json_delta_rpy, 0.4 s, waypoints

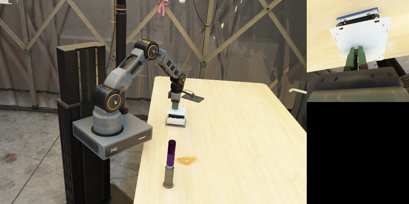R 36 511 861, 0 0 -100, 63 -78 0, 7. Base. Camera 1108 -697 1613, -66 63 -41, 67 74 5

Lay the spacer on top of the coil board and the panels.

{"arm": {"position": {"x": -5.4, "y": 2.8, "z": -0.5}, "rotation": {"roll": -0.2, "pitch": 0.0, "yaw": 1.5}, "grip": 0.00}}
